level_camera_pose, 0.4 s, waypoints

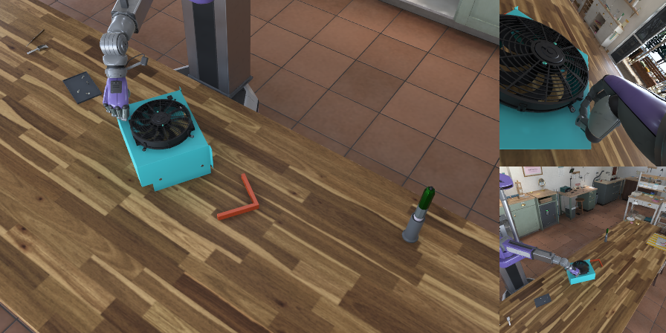R -390 1205 1191, 0 100 0, 4 0 -100, 0, tips 17 42 103, 20 52 102, 7 33 74, -8 29 67, -17 31 59. Base. Camera 1344, 0 77 63, 100 0 0
R402801548500600500504500400000t500500500i500500500m500500500r500500500l500500500 B500500500

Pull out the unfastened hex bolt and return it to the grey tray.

R402800548t500504497i500498499r500500499l501500501
